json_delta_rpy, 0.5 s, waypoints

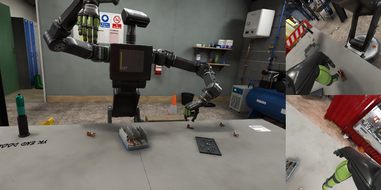R 515 -215 469, 0 0 -100, 100 0 0, 96, tips 15 -12 123, 21 106 124, 4 106 125, -13 107 122, -28 104 102. L 374 324 59, 0 -1 -100, 26 97 -1, 11, tips 15 -28 124, 15 -66 126, 7 -44 74, -10 -40 66, -22 -39 60. Base. Camera 1237 -176 441, -94 22 -25, 21 98 6

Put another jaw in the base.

{"right": {"position": {"x": 0.1, "y": 0.0, "z": -0.1}, "rotation": {"roll": 0.1, "pitch": 0.0, "yaw": 0.0}}, "left": {"position": {"x": -3.1, "y": -1.4, "z": -34.1}, "rotation": {"roll": 0.4, "pitch": -0.1, "yaw": 0.0}, "thumb": {"thumb_x": -0.1, "thumb_y": 0.4, "thumb_z": 0.1}, "index": {"index_x": -0.3, "index_y": -0.4, "index_z": -0.5}, "middle": {"middle_x": -0.1, "middle_y": -0.2, "middle_z": -0.6}, "ring": {"ring_x": 0.0, "ring_y": 0.0, "ring_z": 0.1}, "little": {"little_x": 0.1, "little_y": 0.0, "little_z": 0.1}}, "base": {"forward": -0.1, "left": 0.2, "turn_left": 0.0}}
